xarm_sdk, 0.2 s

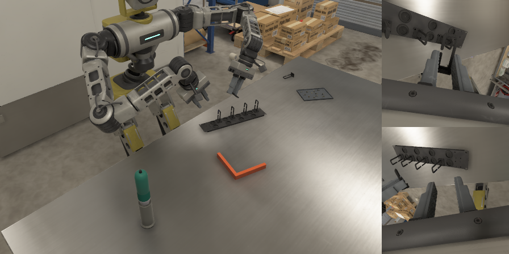R 383 10 931, 0 51 -86, -19 -84 -50, 29. L 384 191 897, 0 -52 -86, -20 -84 50, 20. Base. Camera 1066 -709 1590, -56 54 -62, 69 72 0
right.set_servo_cartesian([382.7, 9.9, 930.6, -149.7, 5.3, -9.5])
right.set_gripper_position(227)
left.set_servo_cartesian([384.4, 190.8, 896.5, 149.5, -6.1, -9.7])
left.set_gripper_position(158)
base.move(0.0, 0.0, 0.0)

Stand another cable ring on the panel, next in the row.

right.set_servo_cartesian([386.9, -26.3, 956.5, -140.0, 5.0, -6.1])
left.set_servo_cartesian([385.3, 148.0, 909.8, 147.5, -17.9, -25.4])
left.set_gripper_position(2)
